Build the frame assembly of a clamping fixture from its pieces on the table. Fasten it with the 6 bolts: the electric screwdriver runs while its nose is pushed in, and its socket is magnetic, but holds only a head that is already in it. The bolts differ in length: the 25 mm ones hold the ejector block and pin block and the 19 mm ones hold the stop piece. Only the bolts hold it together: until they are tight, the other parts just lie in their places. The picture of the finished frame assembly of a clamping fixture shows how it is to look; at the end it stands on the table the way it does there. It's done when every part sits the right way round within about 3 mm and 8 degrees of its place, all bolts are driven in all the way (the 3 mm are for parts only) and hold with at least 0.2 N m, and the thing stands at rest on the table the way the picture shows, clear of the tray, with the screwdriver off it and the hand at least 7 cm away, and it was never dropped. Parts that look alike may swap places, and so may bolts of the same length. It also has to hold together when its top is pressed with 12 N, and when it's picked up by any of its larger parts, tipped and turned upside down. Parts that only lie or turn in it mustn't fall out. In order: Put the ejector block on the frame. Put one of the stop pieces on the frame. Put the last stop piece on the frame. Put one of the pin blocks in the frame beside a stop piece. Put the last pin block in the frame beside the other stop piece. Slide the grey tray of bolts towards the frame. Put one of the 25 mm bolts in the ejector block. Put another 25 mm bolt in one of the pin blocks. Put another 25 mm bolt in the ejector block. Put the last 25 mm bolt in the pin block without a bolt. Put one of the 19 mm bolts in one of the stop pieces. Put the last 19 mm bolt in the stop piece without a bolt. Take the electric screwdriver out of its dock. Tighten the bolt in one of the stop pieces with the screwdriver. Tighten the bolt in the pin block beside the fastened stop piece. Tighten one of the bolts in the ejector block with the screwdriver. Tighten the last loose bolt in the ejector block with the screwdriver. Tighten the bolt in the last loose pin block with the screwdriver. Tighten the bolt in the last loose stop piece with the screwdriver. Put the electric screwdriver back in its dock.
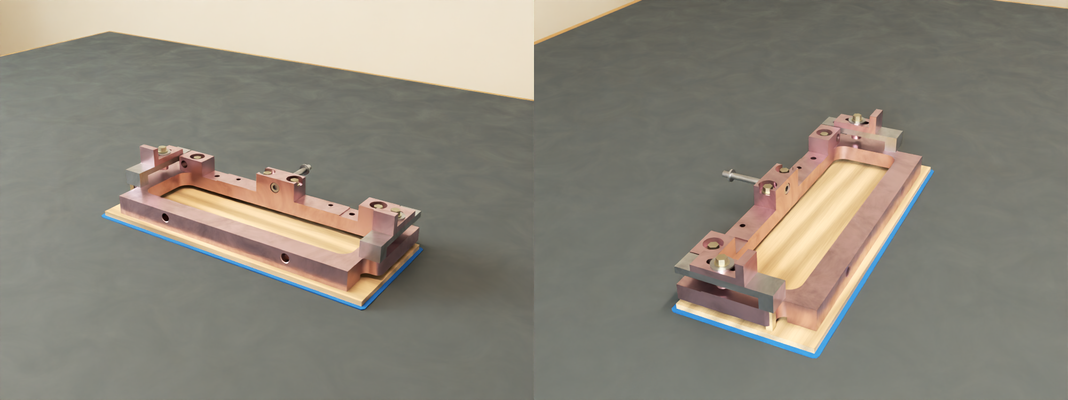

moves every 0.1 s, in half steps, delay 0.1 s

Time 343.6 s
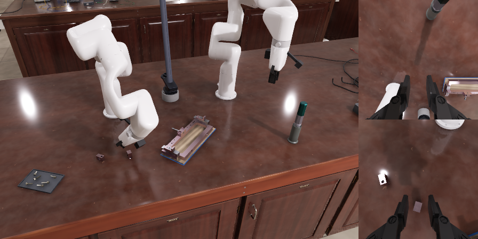C535 R443687476460577550578500562037e417582518 L608643536500600500445500416030e585574640

R494500499500560500500
R498500498500560500500
R498500498500560500500
R495500497500560498500
R495500497500562498500
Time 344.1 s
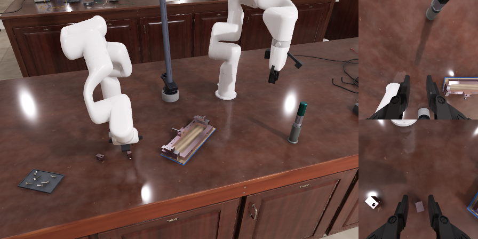C535 R443687476492577564599500512037e412582518 L608643536500600500445500416030e585574640

R497502496500560498500
R495502497500560500500
R497500496500560500500
R497498496500560498500
R497498494500560498500
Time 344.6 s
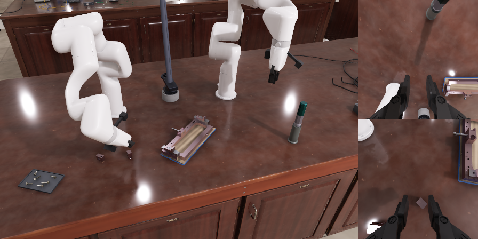C535 R442687475527577558591500458037e407578524 L608643536500600500445500416030e585574640

R495500493500560500500
R497500494500560500500
R495510495500556500500
R495526495498552500500
R498536498498536498500
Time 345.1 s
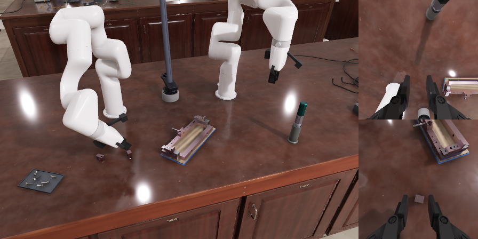C535 R441687473553577536556500417037e406573533 L608643536500600500445500416030e585574640

R498532498498516498500
R500524500
R500512502
hold
hold
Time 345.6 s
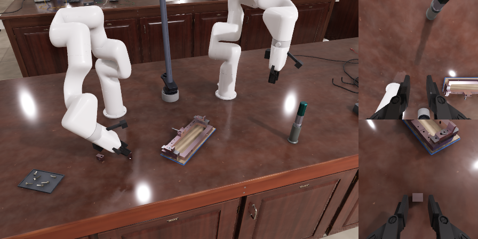C535 R441694473559576527542499409037e405573533 L608643536500600500445500416030e585574640

hold
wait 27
R502504500
R502510500
R502520502
R500528500
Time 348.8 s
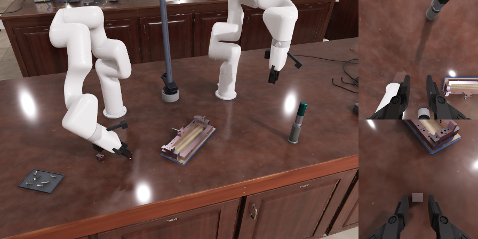C535 R441695473559576527542499409037e405574532 L608643536500600500445500416030e585574640

R500534502
R498528500
R498518500e490506490
hold
hold
